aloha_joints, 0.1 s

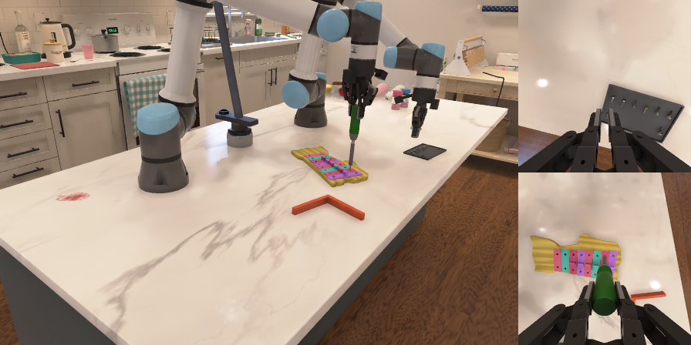R joints 32 13 94 107 90 -35, 471 -6 217, -1 -1 -100, 92 -39 0, 29. L joints -9 11 119 129 79 -4, 560 316 91, 1 -19 -98, -9 98 -19, 10. Camera 979 -1115 516, -57 72 -39, 78 62 1
[-0.153, 0.192, 2.074, 2.249, 1.382, -0.064, 0.11, 0.557, 0.234, 1.644, 1.862, 1.570, -0.615, 0.34]

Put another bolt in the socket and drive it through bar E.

[-0.146, 0.171, 2.145, 2.399, 1.436, -0.165, 0.11, 0.557, 0.233, 1.643, 1.861, 1.571, -0.615, 0.00]
